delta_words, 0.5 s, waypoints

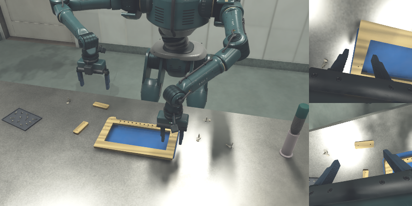R -266 711 1068, 0 100 0, 97 0 -23, 110. L 65 791 805, 0 100 0, -97 0 22, 57. Base. Camera 832, 0 61 80, 100 0 0

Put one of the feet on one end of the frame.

R right 0 tipaway 0 L up 53 tipaway 0
